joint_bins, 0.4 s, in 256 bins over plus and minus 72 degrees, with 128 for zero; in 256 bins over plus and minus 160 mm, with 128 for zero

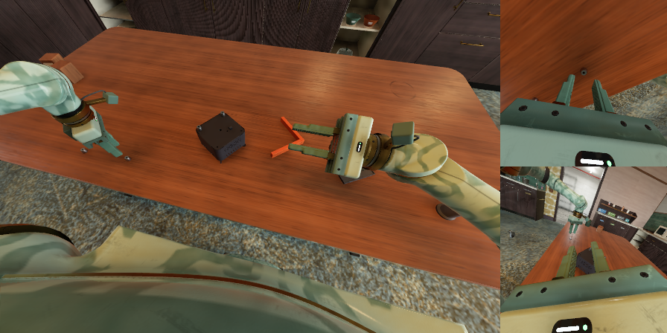R joints 56 52 -59 125 -51 33 -113, 411 -22 222, 1 100 -1, 85 0 53, 28. L joints 79 96 -80 114 113 -90 3, 374 492 66, -1 0 -100, -68 -73 1, 34. Torso joints 226. Base. Head 14 60. Camera 181 16 482, 48 12 -87, 24 -97 0

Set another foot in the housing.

128 128 128 128 128 128 128 65 123 125 123 125 120 140 124 60 128 128 128 128 128 128
